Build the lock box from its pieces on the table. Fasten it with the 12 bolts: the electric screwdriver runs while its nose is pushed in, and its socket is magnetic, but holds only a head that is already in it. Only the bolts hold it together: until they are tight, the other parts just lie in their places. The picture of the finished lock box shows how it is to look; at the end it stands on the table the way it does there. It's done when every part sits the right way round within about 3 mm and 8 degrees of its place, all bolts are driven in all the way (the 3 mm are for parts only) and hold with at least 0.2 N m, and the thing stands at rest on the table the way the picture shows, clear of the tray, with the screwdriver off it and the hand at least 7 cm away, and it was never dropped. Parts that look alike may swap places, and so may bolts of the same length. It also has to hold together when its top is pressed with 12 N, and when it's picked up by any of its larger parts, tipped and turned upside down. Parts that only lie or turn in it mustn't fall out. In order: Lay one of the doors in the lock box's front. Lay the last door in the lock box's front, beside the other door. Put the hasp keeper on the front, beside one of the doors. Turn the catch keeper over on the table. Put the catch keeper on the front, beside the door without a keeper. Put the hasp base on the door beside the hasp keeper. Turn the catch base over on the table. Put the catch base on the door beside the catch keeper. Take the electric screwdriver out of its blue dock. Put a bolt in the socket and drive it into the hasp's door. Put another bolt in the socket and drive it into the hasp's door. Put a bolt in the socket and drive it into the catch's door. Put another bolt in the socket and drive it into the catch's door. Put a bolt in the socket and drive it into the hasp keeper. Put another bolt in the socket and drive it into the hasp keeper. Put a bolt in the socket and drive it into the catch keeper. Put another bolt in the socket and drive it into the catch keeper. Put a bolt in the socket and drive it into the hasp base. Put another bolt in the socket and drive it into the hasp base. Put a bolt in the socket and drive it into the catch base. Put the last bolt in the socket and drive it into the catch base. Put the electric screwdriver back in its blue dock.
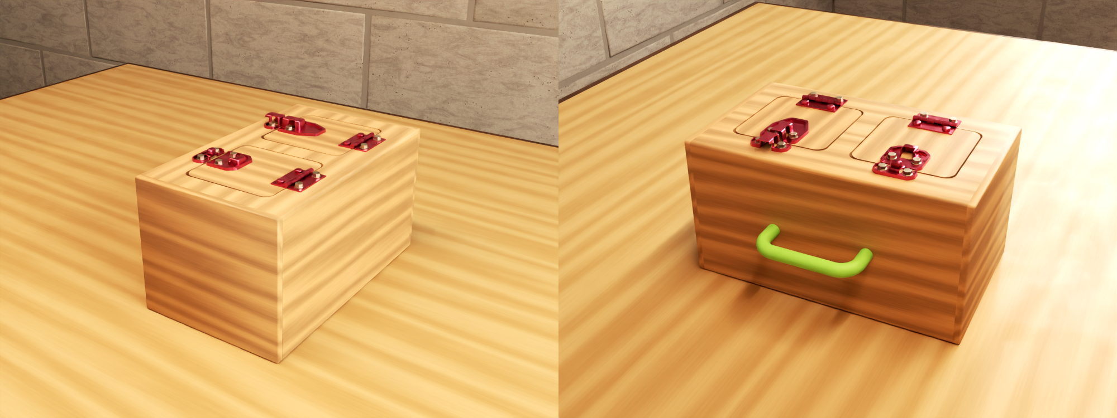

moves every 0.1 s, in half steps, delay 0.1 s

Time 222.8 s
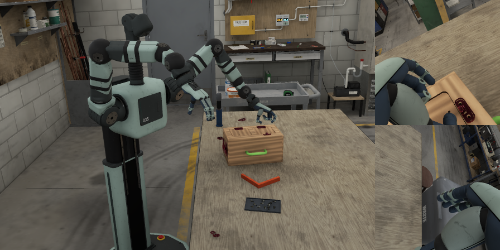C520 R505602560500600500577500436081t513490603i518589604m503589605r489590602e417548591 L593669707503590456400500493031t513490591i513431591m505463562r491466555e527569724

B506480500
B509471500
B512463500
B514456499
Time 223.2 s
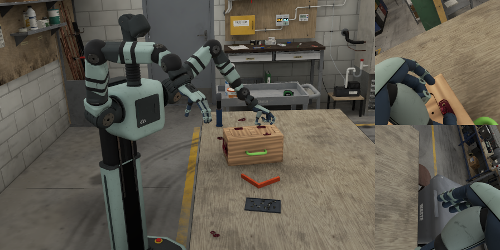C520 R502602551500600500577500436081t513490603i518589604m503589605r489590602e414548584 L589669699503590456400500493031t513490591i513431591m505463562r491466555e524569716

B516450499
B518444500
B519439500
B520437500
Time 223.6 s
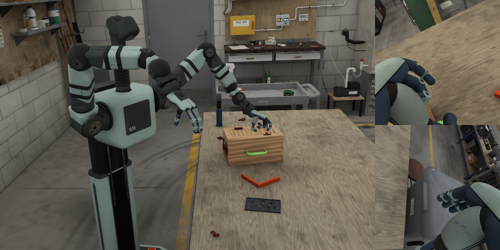C520 R493602530500600500577500436081t513490603i518589604m503589605r489590602e406548563 L580669677503590456400500493031t513490591i513431591m505463562r491466555e516569696

B521434499
B522432499
B521433499
B521434500
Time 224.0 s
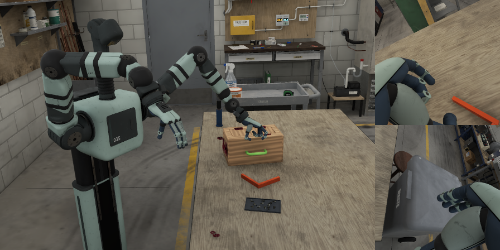C520 R479602498500600500576500436081t513490603i518589604m503589605r489590602e391548529 L567668645503590457400500494031t513490591i513431591m505463562r491466555e502569662

B520436500
B519440500
B517446499
B516451499
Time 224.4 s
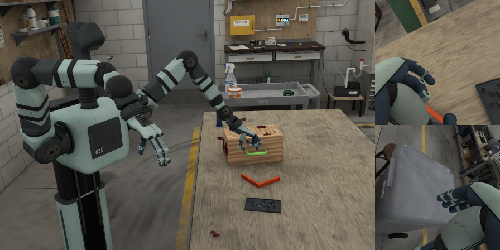C520 R469602473500600500576500435081t513490603i518589604m503589605r489590602e381548505 L557668620503590457400501494031t513490591i513431591m505463562r491466555e492569637

B514457500
B511465500
B508473500
B506481500
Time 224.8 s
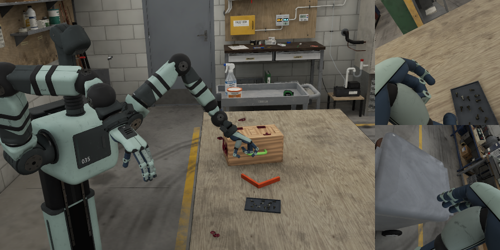C520 R462602457500600500576500435081t513490603i518589604m503589605r489590602e374548490 L550668604503590457400501494031t513490591i513431591m505463562r491466555e486569622

B503491500
hold
hold
hold
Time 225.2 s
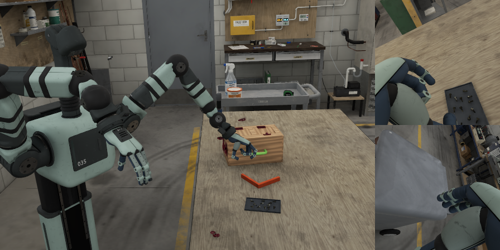C520 R461602455500600500576500435081t513490603i518589604m503589605r489590602e373548487 L550668602503590457400501494031t513490591i513431591m505463562r491466555e485569619

hold
hold
hold
hold
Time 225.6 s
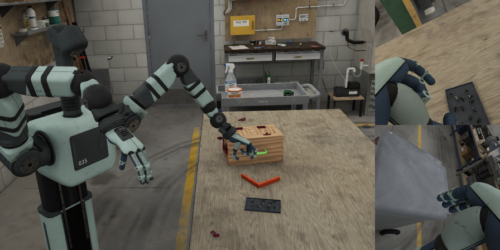C520 R462602455500600500576500435081t513490603i518589604m503589605r489590602e374548487 L550668603503590457400500494031t513490591i513431591m505463562r491466555e485569619

hold
hold
hold
hold
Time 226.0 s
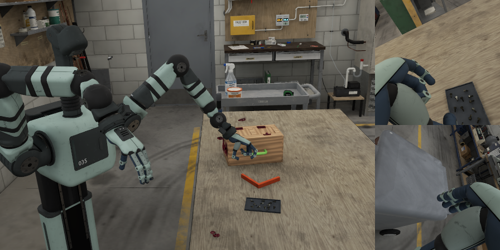C520 R462602456500600500576500435081t513490603i518589604m503589605r489590602e374548487 L550669603503590456400500494031t513490591i513431591m505463562r491466555e485569620

Li500500501
Lt500502504i499497506
Lt502507510i499490511
Lt501514512i500484511
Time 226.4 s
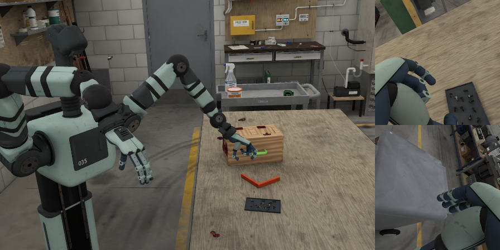C520 R462602456500600500576500435081t513490603i518589604m503589605r489590602e374548487 L550668603503590456400500494033t513492593i512429595m505463562r491466555e485569619

Lt499517508i501487507
Lt499513503i501491502
hold
hold
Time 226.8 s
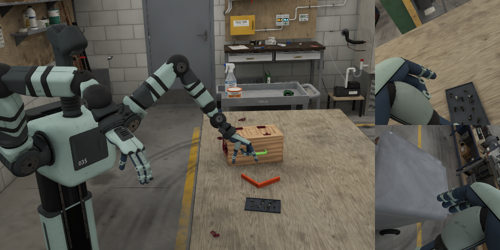C520 R462602456500600500576500435081t513490603i518589604m503589605r489590602e374548487 L550668603503590456400500494059t513509603i513412604m505463562r491466555e485569619

Lt499501500
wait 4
L497498497t500496501i500502500
L492504490500504500500t500493501i500505501
L487512479502510499500t500490501i500508500
L478524465502516499500t500489501i500508500
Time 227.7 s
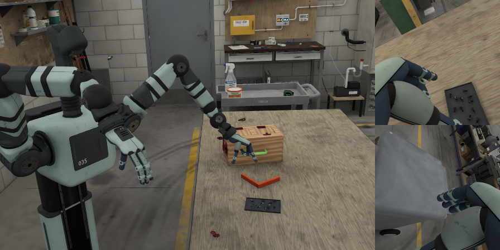C520 R462602456500600500576500435081t513490603i518589604m503589605r489590602e374548487 L549669601502590456400500496054t512507604i513418606m505463562r491466555e485570619

L468536449502524499500i500507499
L461544433504530499500t500495499i500507499
L457550424504534501500t500496499i500503500
L452552421504538501500t500502499
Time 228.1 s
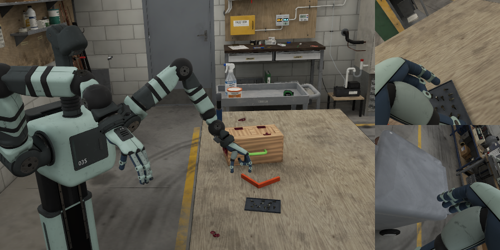C520 R462602456500600500576500435081t513490603i518589604m503589605r489590602e374548487 L543678590495591459401501514038t513496605i513428605m505463562r491466555e490575616

L451552422504538499500t500497500i500507500m500500499r500500499
L452552419503536497500t500497500m500500497r500500497
L454552418504536499500t500496500
L451550417504538499500t500494500i500503500m500500497
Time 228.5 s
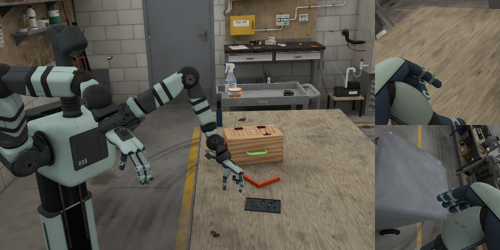C520 R462602456500600500576500435081t513490603i518589604m503589605r489590602e374548487 L534688575486592464407501538034t513494605i513433605m505463561r491466554e495581612

L449546418503538497500t500498500i500495500m500500503r500500503
L451548422503536497500i500495500
L453550429501532497500
L462548443502526499500m500500501
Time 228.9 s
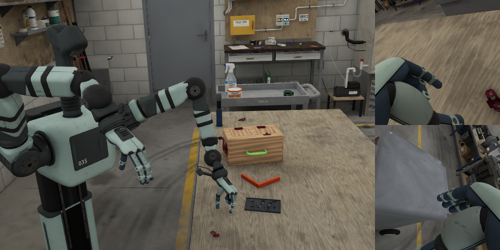C520 R462602456500600500576500435081t513490603i518589604m503589605r489590602e374548487 L522701556478594473423500564031t513491605i513431605m505463562r491466555e502593598

L471540459502520499500
L482528477
L490516491499504498500
L496506499499502498500
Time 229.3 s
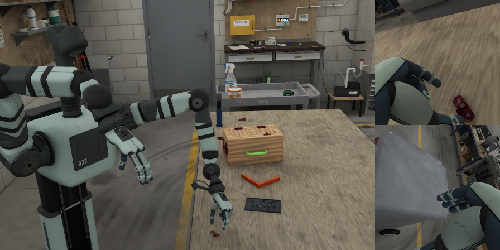C520 R462602456500600500576500435081t513490603i518589604m503589605r489590602e374548487 L517708549475594476431500572032t513491605i513430605m505463562r491466556e503598593

hold
L498498501
hold
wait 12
L496502499497500505500
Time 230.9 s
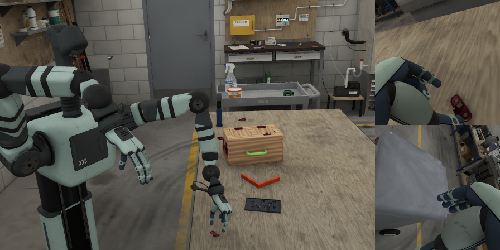C520 R462602456500600500576500435081t513490603i518589604m503589605r489590602e374548487 L517709548476594476432501573032t513491605i513430605m505463562r491466556e503600593

L496506499491500510500
L494512502483500518500
L492518503477498525500
L492522503473498528500
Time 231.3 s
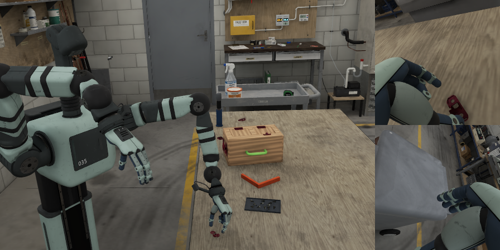C520 R462602456500600500576500435081t513490603i518589604m503589605r489590602e374548487 L516711548466589468431500573032t513491605i513430605m505463562r491466556e504607598

L494522500475498525500
L494518502481498519500
L494514502489500512500
L496510499493500504500
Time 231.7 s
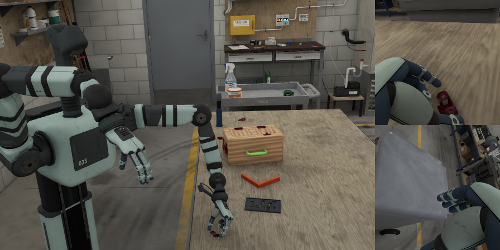C520 R462602456500600500576500435081t513490603i518589604m503589605r489590602e374548487 L515715548454577456431500572032t513491605i513430605m505463562r491466556e505617602

L496506499
L497502499
L498500501
hold
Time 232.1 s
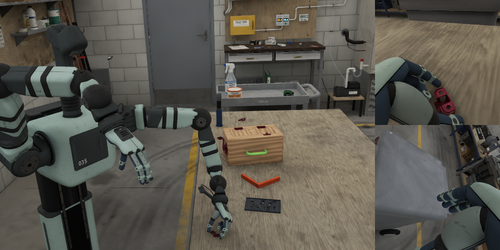C520 R462602456500600500576500435081t513490603i518589604m503589605r489590602e374548487 L515717548452574453431500572032t513491605i513430605m505463562r491466556e504621603

Lt500499500i500501500
hold
Lt500497500i500504500m500500499r500500499
Lt500497500m500500497r500500498
Lt500496500i500504500r500500497
Lt500496500i500503500m500500497
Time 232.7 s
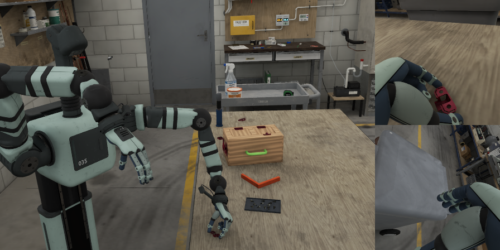C520 R462602456500600500576500435081t513490603i518589604m503589605r489590602e374548487 L515717548452574453431500572027t513488605i513434605m505463560r491466554e504621603

Lt500499500i500501500m500500502r500500502
Lt500497500i500504500
Lt500497499m500500502r500500502
Lm500500499r500500499
Lt500495499i500504499m500500498r500500497
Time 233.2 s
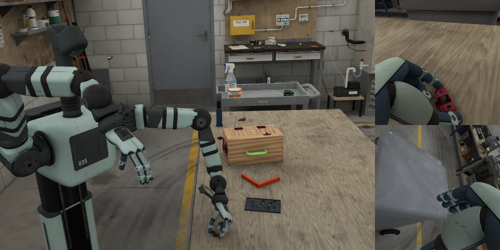C520 R462602456500600500576500435081t513490603i518589604m503589605r489590602e374548487 L515717548452574453431500572024t513486605i513436605m505463562r491466555e504621603

Lm500500497
Lt500496500
Lr500500499
hold
